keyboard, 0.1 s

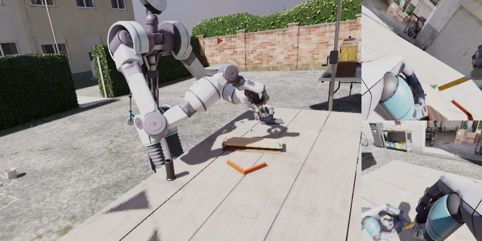R 382 344 1274, 23 86 46, 91 -1 -42, 25, tips 23 36 153, 34 79 153, 8 82 153. L 431 481 1338, -48 38 -79, -86 -2 51, 0, tips 24 -50 133, 28 -65 135, 9 -56 78. Base. Camera 1352, -3 31 95, 99 11 0

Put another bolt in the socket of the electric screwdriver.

R> x15
